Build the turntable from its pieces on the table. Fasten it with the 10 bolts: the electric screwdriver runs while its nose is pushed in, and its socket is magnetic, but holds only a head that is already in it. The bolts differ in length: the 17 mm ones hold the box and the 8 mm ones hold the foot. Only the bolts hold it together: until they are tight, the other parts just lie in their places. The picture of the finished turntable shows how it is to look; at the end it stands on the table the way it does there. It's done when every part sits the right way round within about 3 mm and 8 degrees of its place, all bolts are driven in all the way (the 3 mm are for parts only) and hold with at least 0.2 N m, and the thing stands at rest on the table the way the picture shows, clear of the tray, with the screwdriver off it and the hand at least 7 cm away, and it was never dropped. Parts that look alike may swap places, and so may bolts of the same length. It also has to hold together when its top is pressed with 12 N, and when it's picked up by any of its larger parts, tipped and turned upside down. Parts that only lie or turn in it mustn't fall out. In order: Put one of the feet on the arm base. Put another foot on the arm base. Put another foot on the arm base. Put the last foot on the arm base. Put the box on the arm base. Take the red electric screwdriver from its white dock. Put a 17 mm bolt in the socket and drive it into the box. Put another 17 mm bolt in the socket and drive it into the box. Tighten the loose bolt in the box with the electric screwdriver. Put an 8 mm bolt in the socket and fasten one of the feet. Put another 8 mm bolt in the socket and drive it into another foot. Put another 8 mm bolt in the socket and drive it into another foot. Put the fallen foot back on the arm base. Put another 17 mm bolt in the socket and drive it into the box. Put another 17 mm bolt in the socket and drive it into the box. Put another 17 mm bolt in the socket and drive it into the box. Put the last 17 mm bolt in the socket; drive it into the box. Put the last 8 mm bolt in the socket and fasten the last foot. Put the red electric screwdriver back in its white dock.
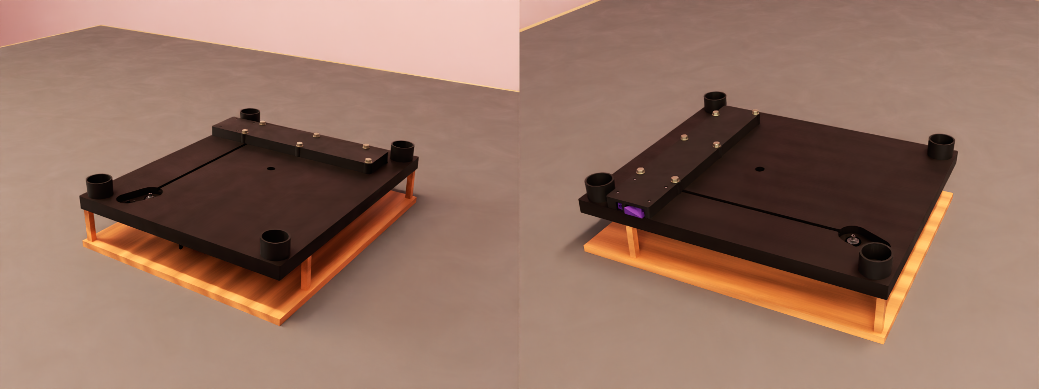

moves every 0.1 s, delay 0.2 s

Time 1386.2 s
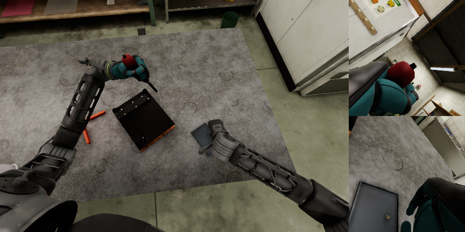C569 R547674296525597499490503599005t518532606i518561608m507543574r490540566e608604217 L476592315556484419424528442000t535436603i520462568m505463568r491466561e395634262

R500501499500509502500i500499500
R499501498500513503500t500503498i501496498m500500499r500500499 Li500492488
R500501498501516504500t500506497i501493497m500500497r500500497
R501501497501517505500t501511495i502490495m500500497
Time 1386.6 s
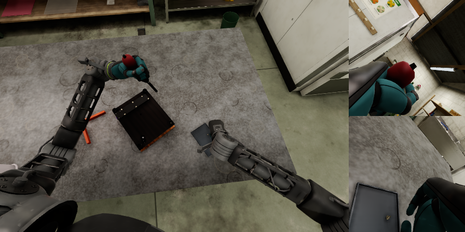C569 R547674296522598497500503600004t518533606i518561608m507543574r490540566e607606217 L476592315556484419424528442000t535436603i520462568m505463568r491466561e395634262

R501501497501517505500m500500497r500500497e496506500 Lt499498498
R500501497502517505500t501509496i501492496m500500497r500500497
R500501497502517504500t501506497i501495498m500500497 Li501492489
R500501496502517504500t501507497i501494498m500500497r500501497
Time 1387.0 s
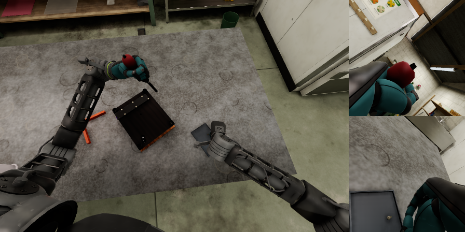C569 R547675294513599494524503597000t518541603i520553604m507544570r490540562e605609217 L476592315556484419424528442000t535436602i519462568m505463568r491466561e395634262

R500500496502517504500t501506498i501494499m500500497r500501497 Lt499498499
R499500496503517504500t501511494i502490495m500500497
R499500497503517503500t502514492i503488493m500500497r500501498 Li502492489
R499501497503517503500i503487492m500501498r500501498e493508501 Lt499497498r499491494
